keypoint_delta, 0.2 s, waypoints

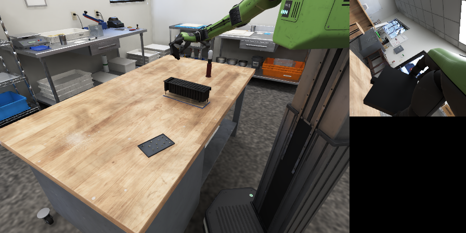R 3 290 1234, -75 66 2, -56 -62 -55, 48, tips 16 4 125, 15 91 126, 6 45 63, -10 43 56. Base. Camera 606, 0 54 84, 100 0 0

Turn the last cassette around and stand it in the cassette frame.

R500515500491491492509509508t503530497i502471498m500500501r500499501 B500500499
